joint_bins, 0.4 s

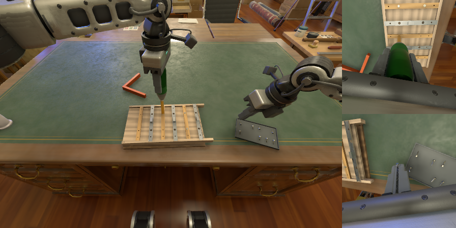R joints 74 70 -84 115 -96 65 33, 424 -249 85, 21 26 -94, 23 -95 -21, 2. L joints 96 16 -91 81 -84 91 -37, 477 34 176, -1 -1 -100, -98 21 0, 38. Torso joints 352. Base. Head 0 50. Camera 116 0 461, 64 0 -77, 0 -100 0

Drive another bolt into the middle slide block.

126 119 128 130 137 106 82 0 128 128 128 128 128 128 128 0 127 128 128 128 128 128
